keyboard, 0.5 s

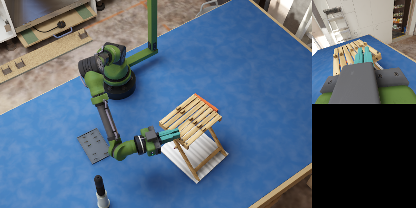R 77 1371 856, 95 -2 32, 32 3 -95, 6. Camera 1605, 0 81 59, 100 0 0

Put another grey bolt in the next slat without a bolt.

> f4 x6
